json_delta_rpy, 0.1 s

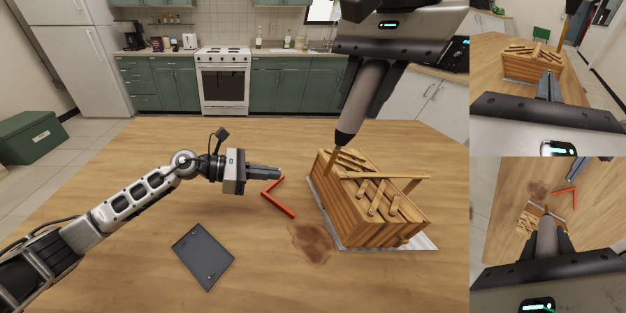R 398 -193 379, 9 -9 -99, 71 71 0, 35. L 417 -87 202, 1 -99 -11, -100 -1 0, 2. Base. Camera 126 2 485, 78 2 -62, 2 -100 0

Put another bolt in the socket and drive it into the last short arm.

{"right": {"position": {"x": 5.0, "y": 18.7, "z": 1.3}, "grip": 0.23}, "left": {"grip": 0.00}}
